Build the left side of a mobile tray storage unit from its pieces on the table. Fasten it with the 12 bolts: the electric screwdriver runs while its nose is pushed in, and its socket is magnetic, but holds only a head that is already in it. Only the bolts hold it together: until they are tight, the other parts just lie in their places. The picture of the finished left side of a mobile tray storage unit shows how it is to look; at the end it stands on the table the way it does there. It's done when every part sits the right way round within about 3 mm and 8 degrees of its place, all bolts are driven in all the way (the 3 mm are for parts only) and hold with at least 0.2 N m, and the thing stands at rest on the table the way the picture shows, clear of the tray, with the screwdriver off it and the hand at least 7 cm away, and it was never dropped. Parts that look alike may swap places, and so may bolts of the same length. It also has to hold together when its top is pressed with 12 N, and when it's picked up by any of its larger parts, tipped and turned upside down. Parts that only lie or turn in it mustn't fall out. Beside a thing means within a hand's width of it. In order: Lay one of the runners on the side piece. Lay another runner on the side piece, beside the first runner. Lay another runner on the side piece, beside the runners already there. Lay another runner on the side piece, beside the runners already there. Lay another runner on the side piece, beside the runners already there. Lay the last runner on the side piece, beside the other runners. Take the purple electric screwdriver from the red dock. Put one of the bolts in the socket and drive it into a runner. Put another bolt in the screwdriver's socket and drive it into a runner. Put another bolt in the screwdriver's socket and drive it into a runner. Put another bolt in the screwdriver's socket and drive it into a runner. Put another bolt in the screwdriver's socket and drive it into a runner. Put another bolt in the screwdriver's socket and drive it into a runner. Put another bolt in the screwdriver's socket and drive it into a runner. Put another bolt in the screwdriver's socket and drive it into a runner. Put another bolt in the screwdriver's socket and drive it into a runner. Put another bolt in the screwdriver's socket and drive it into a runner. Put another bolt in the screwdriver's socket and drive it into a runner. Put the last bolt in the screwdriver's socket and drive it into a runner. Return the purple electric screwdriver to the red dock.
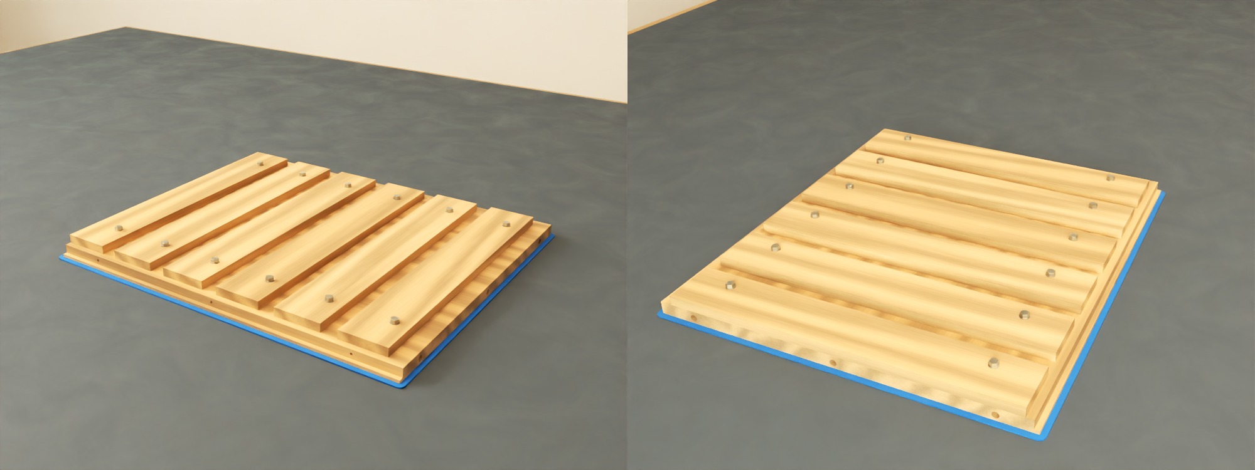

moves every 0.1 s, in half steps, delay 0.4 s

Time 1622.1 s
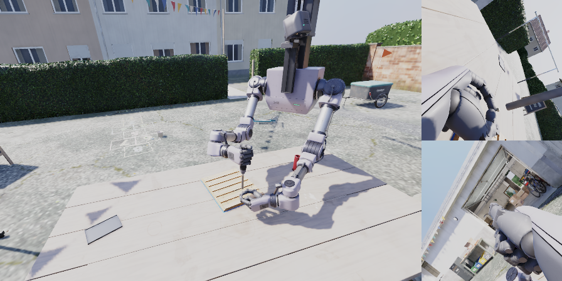C524 R544601436600494497497490401000t554600578i521535563m505532559r489529552l474534564e543616529 L528658437433498574571471564000t516459608i521448609m505455563r488457556l472460551e627625476

hold
hold
hold
hold
hold
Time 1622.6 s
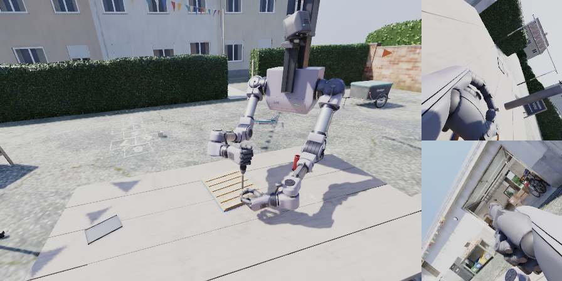C524 R544601436600494497497490401000t554600578i521535563m505532559r489529552l474534564e543616529 L528657437432498574571473565000t516459608i521448609m505455563r488457556l472460551e627626477

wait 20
Lt501495497i500505497
L499498498
L499494498502500500500
L498490500t500498499i500503499m500501501r500500501
L500490500m500501502r500501502l500501501
L500492500m500501503r500501503l500501502
L500492500i500502498
L500492500m500500502
